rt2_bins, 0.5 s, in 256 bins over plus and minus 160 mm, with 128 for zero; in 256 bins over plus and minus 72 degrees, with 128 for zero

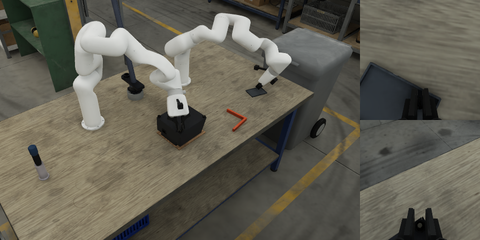R 517 -81 148, 65 -36 -67, -49 -87 -1, 14. L 455 654 32, -44 -7 -89, -16 99 1, 6. Camera 1377 -847 1172, -57 50 -65, 66 75 1

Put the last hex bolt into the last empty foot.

0 128 128 128 128 128 128 215 136 124 127 128 128 128 222
